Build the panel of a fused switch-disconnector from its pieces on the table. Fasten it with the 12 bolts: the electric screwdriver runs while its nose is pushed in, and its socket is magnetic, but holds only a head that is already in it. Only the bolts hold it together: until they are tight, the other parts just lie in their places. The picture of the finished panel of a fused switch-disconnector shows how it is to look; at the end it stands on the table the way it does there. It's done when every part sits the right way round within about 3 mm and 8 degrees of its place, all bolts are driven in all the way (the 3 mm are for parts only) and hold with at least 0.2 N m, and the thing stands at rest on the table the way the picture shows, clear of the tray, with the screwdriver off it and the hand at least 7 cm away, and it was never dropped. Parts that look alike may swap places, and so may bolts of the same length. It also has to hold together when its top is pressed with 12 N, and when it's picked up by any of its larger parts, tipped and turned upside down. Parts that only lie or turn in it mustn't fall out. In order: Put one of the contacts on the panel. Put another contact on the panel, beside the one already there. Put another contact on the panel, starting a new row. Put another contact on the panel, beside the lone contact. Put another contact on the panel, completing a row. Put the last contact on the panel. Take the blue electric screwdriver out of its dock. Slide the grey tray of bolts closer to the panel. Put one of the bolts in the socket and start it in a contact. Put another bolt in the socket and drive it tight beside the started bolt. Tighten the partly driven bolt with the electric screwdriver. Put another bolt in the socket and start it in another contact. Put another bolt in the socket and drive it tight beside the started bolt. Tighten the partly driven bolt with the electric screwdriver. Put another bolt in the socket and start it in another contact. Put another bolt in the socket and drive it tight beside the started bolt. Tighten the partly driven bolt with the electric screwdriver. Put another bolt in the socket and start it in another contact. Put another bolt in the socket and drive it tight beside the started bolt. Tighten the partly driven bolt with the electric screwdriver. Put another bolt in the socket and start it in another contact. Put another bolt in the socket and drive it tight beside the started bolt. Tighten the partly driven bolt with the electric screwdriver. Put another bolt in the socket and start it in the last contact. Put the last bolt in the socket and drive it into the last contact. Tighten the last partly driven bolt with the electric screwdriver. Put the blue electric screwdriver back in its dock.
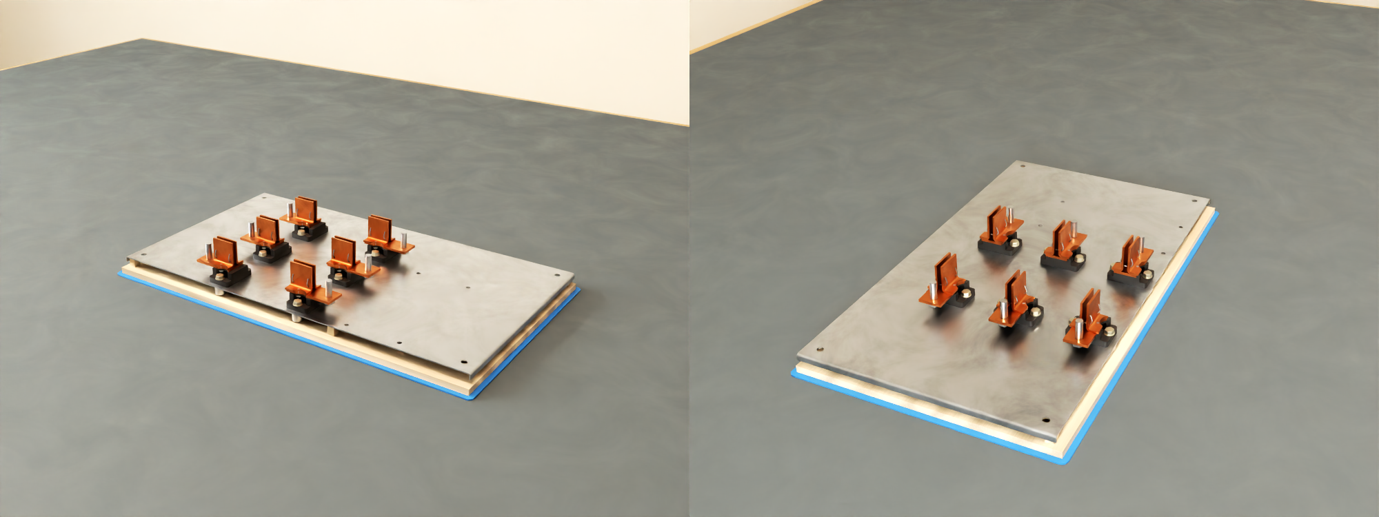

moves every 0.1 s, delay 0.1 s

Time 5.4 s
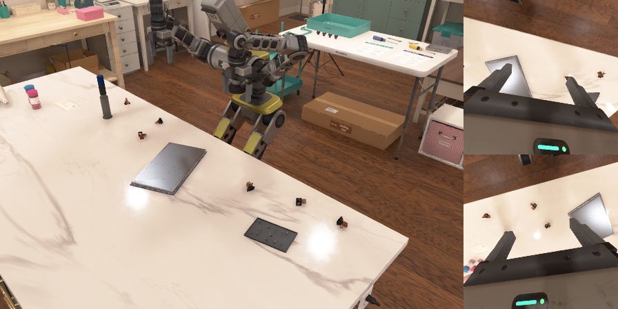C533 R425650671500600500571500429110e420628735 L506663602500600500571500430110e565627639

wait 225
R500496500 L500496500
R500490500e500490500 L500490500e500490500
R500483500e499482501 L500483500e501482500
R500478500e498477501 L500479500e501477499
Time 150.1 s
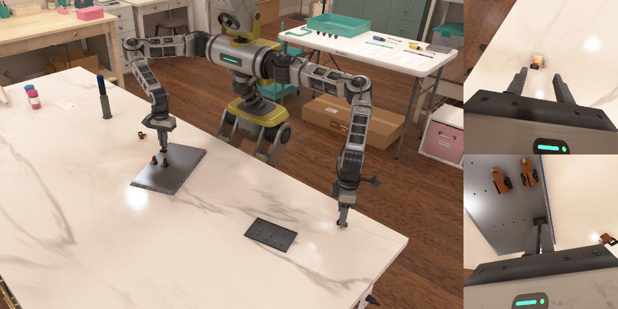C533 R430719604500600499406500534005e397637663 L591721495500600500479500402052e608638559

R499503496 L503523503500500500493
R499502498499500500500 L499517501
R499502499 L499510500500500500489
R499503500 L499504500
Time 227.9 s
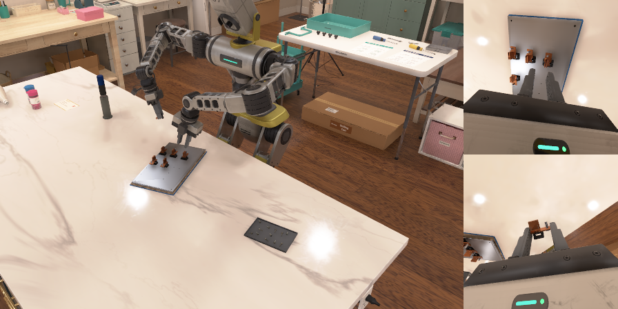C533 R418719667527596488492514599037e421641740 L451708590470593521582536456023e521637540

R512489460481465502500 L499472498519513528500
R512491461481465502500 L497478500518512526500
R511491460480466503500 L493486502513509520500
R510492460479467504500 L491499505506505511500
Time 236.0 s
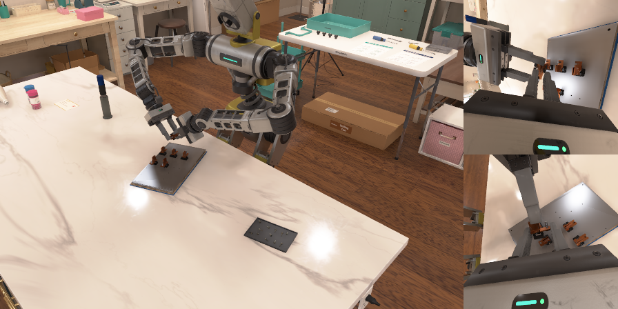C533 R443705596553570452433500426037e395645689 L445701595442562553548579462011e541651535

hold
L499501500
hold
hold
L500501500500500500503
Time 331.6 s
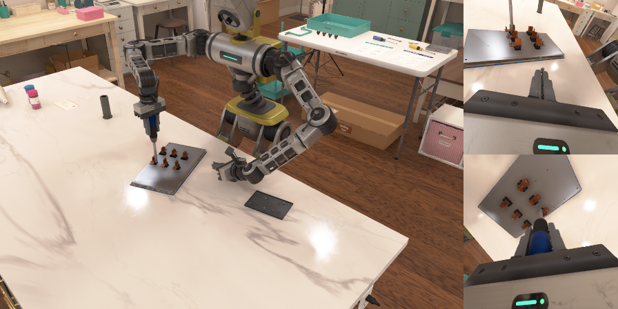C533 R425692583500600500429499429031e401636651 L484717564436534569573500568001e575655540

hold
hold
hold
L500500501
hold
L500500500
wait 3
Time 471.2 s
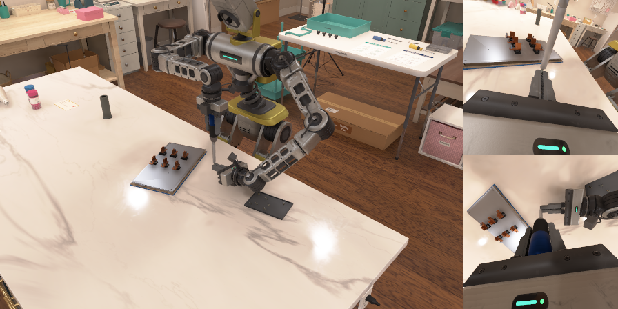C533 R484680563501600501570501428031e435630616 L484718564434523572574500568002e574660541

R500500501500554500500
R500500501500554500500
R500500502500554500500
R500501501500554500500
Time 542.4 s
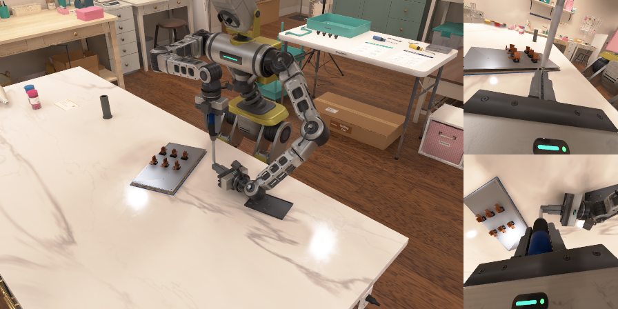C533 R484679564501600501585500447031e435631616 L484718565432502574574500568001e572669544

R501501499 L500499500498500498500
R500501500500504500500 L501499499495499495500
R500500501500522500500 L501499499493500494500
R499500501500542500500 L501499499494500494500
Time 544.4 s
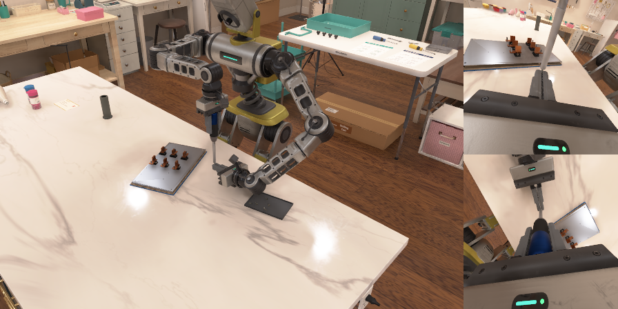C533 R484679564501600498429499430031e434629617 L484718564433516572573500568001e575664543

hold
hold
hold
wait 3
L499499500500500500515
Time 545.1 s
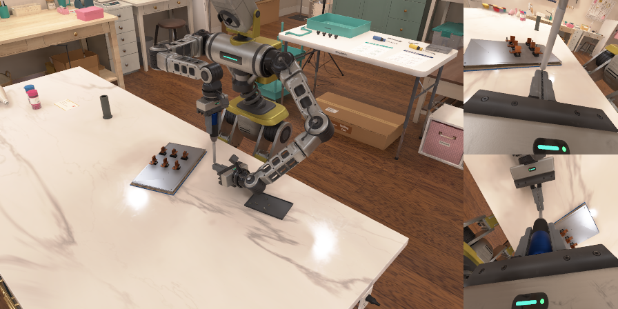C533 R484679564501600498429499430031e434629617 L484718564433516572573500568001e575664543

L500499500500500500510
hold
R499498499500500500500
hold
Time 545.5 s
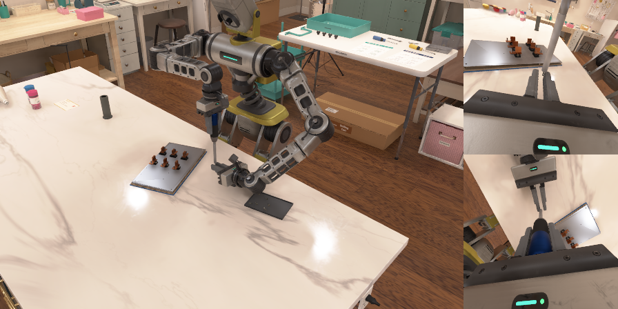C533 R485680564501600499429500430031e434629617 L484717564433516572573500568011e575664543

R500499500 L500501500
hold
hold
hold
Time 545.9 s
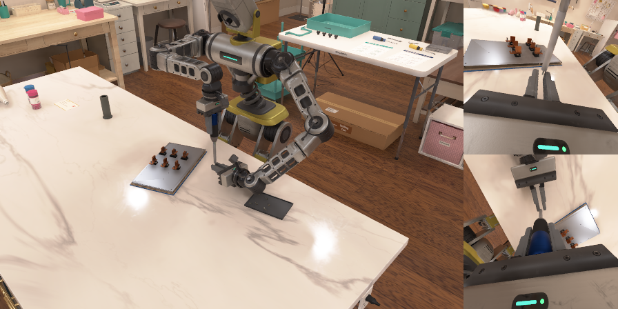C533 R485680564501600499429500429031e434629617 L484717564433516572573500568011e574664543

hold
hold
hold
hold
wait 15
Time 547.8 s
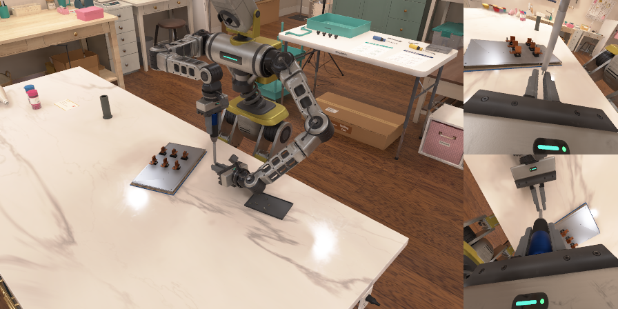C533 R485680564501600499429500429031e434629617 L484717564433516572573500568011e574664543

hold
hold
hold
hold
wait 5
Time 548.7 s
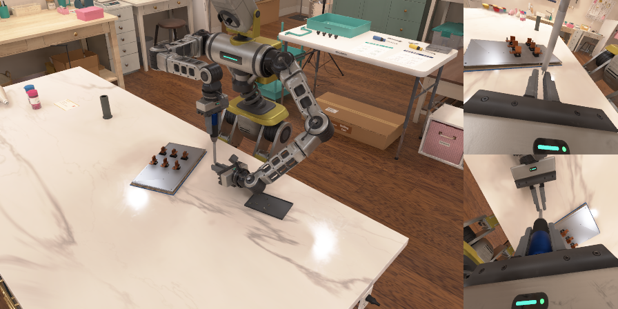C533 R485680564501600499429500429031e434629617 L484717564433516572573500568011e574664543

hold
hold
hold
hold
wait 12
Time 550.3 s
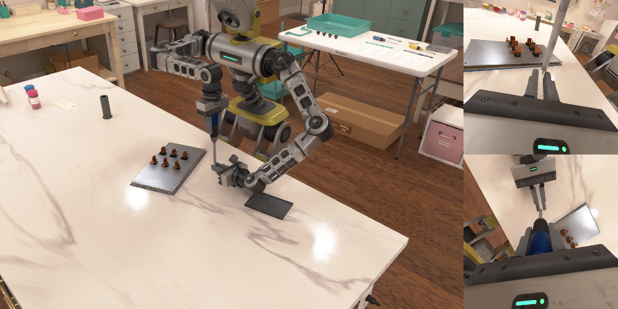C533 R485680564501600499429500429031e434629617 L484717564433516572573500568011e574664543

hold
hold
hold
hold
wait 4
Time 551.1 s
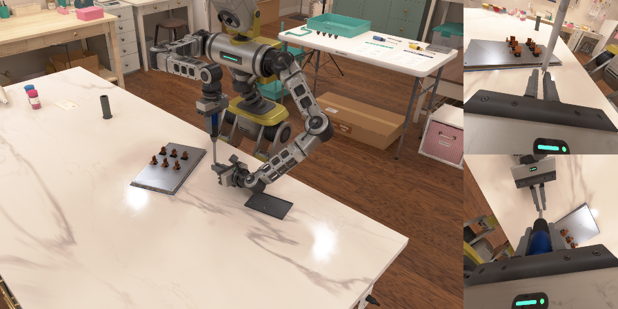C533 R485680564501600499429500429031e434629617 L484717564433516572573500568011e574664543

hold
hold
hold
hold
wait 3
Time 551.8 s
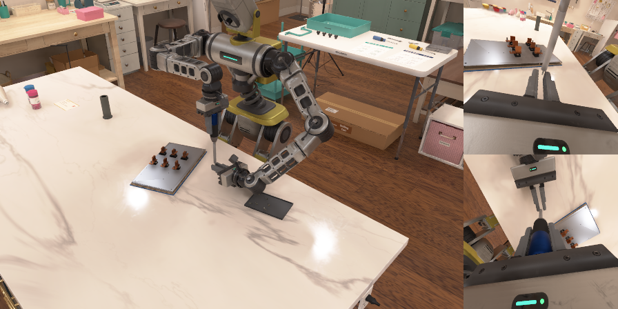C533 R485680564501600499429500429031e434629617 L484717564433516572573500568011e574664543

hold
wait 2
R500498500 L501500500
R499492500 L504499497
R496487502 L508499492501499498500
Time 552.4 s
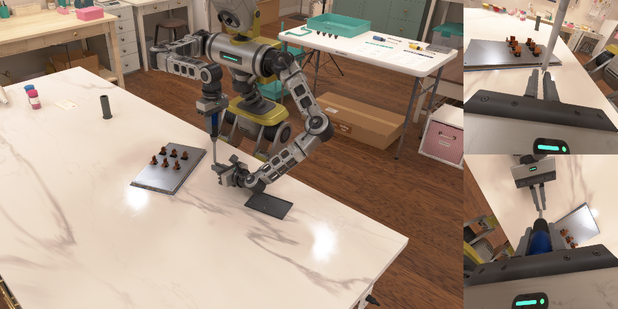C533 R484679564501600499429500429031e434629617 L484717564433516572573500568011e575664543

R482489506 L513500486503496490500
R466495510 L517501482506493480503
R454501513 L518502482508490472500
R449505514 L518503484509488467494
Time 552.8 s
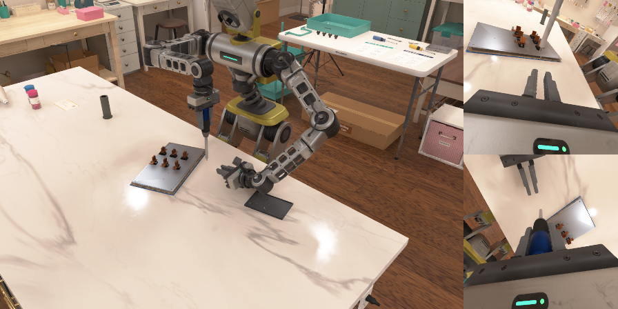C533 R474676567501600498429500429031e428628621 L490718558432525569566481573014e579660543

R448507515 L518504485510487466500
R450508516 L518504485510486466500e509477498
R452510515 L519504484510484467500
R457512513 L520503483509482467500
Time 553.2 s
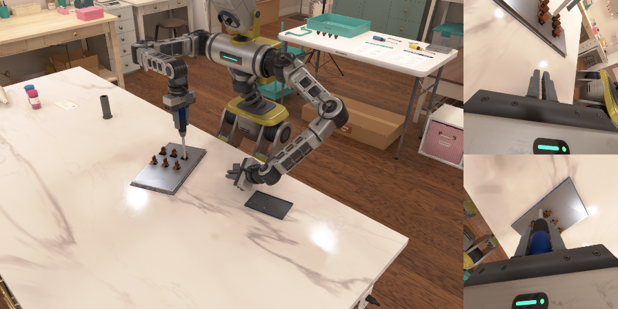C533 R452680573501600498429500430031e414630633 L498719551437549561532444577006e584650542

R473514508 L521504483508480468500
R490515503 L520504484507479469500
R499509501 L521504483506477470500
L522504482505475471500
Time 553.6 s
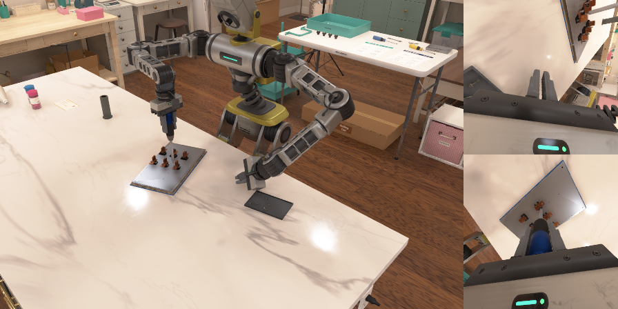C533 R443686576501600499429500429031e408634640 L507721544448569551479432571006e589643543

R500499500 L521503483504474472500
L520503483503473473500
L520502483501472475500
L520502483500470476500
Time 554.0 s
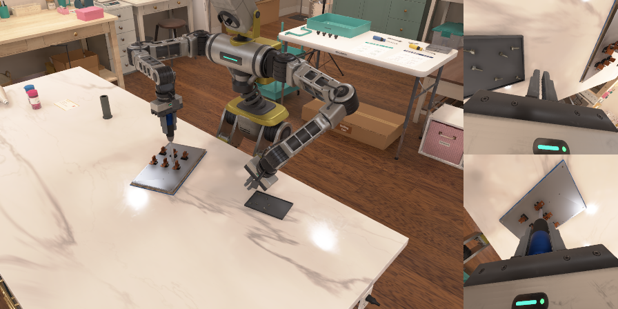C533 R443686576501600499429500429031e407634640 L516722537462585537430448549006e592640545

L520502484499469478500e504493502
L520502484497468479500
L521502484496467479500
L520503484496468480500
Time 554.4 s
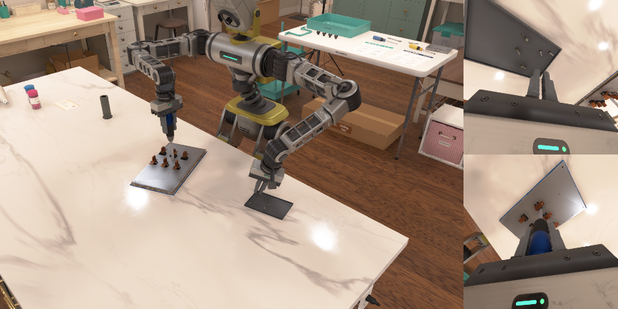C533 R443686576501600499429500430031e407634640 L525723530478595521404476510006e594637547

L517504486496471483500
L514505488496476486500
L509508493497485491500
L505510497499493496500
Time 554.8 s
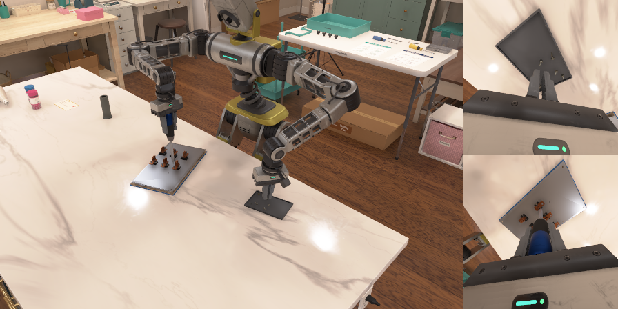C533 R443686576501600499429500429031e407634640 L532725524495599510404498473006e593637546

L502507500
hold
hold
hold
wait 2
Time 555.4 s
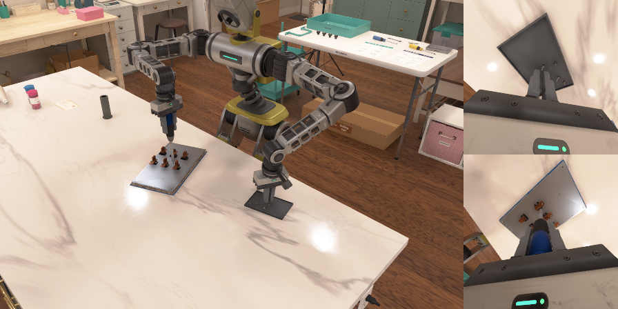C533 R443686576501600499429500429031e407634640 L533727524497599510405500469006e592637545

hold
hold
hold
hold
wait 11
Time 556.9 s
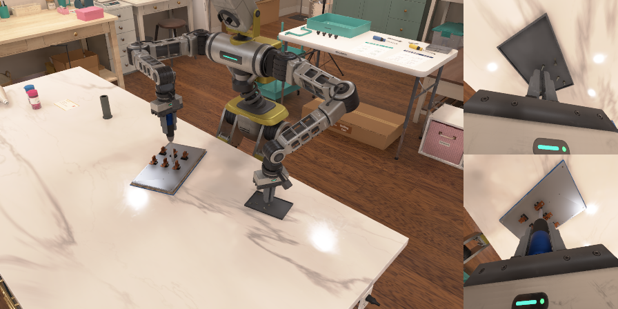C533 R443686576501600499429500429031e407634640 L533727524497599510405500469006e592637545

hold
hold
hold
hold
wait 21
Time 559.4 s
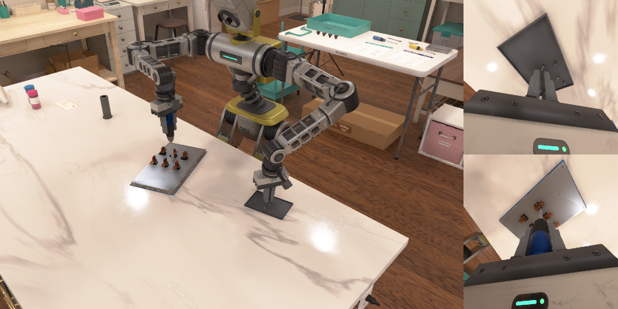C533 R443686576501600499429500429031e407634640 L533727524497599510405500469006e592637545

hold
L500501500
R501501500 L499503500
R501503500 L499505500
R500504501 L499506499
R500504501 L500505499
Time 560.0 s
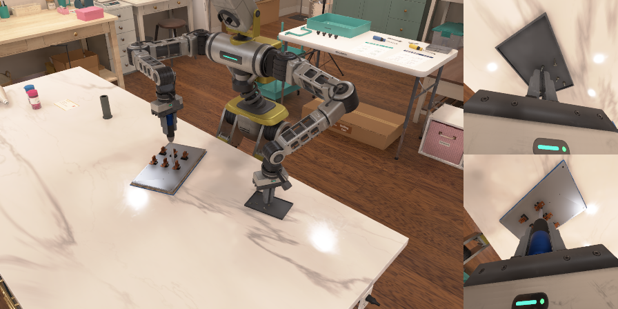C533 R443687576501600499429500430031e408634640 L533728524497599510405500469006e591637545

R500504501 L500503500
R500503500 L500502500
R500502500 L500502500
R500502500 L500502500
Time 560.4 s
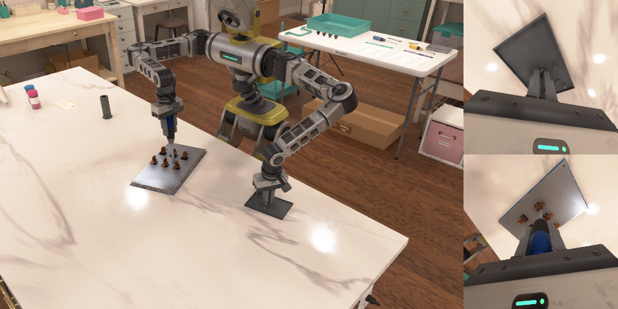C533 R443689576501600499429500429031e407635640 L533730524497599510405500469006e590638544

R501502500
R501502500 L500501500500500500503
L500501500500500500503
R501500501 L500501500500500499491
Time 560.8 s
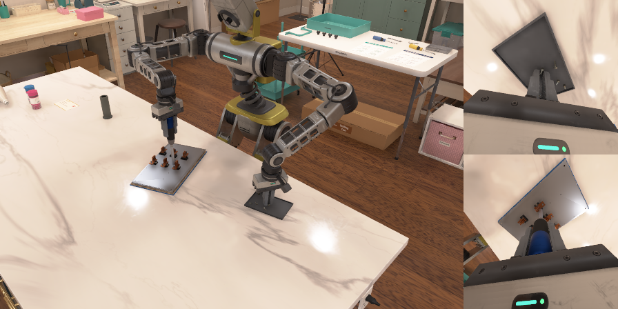C533 R443690576501600499429500430031e407636640 L532730524497599510405500470009e590638544

R500501502
L500501500500500500500
R498501500
R499501498
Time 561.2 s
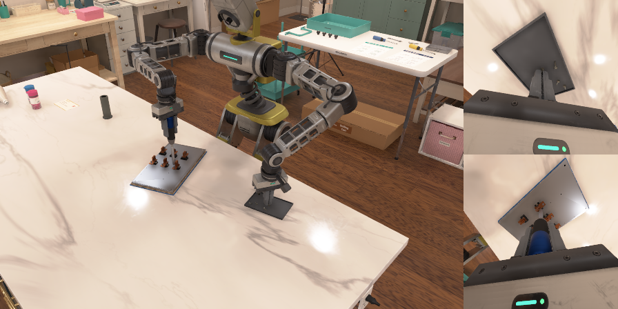C533 R443690577501600498429500429031e407636641 L533730524497600510405500470001e590638544

R501501498
hold
R502498501
hold
